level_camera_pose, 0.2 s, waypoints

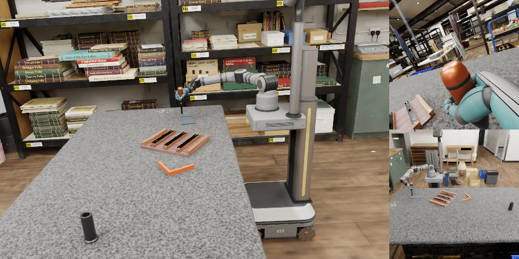R -130 583 2073, -4 37 -93, -100 0 4, 0, tips 13 33 102, 17 38 103, 3 35 101. Base. Camera 743, -2 36 93, 100 6 0
R468646768496537407400500504000t500500500i500500500m500500500 B500500500

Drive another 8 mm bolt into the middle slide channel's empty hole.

R468649769497537407400500503000t507519492i498480488m500499499 B501501500
